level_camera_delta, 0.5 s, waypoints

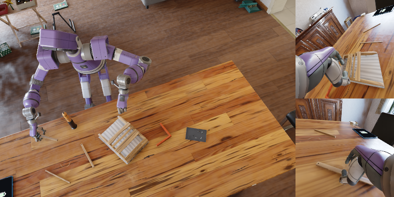R -908 1614 712, 41 91 -12, -28 0 -96, 13, tips 17 27 106, 17 66 108, 6 44 74, -10 40 67. L -268 1374 791, 0 100 0, 17 0 99, 12, tips 17 -28 106, 18 -67 108, 6 -43 74, -10 -40 66. Base. Camera 2397, -6 84 53, 100 7 0

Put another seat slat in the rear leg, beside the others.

R502530504500500500501t500500500i500500500m500500500r500500500 L500500500500500500501t500500500i500500500m500499501r500500500
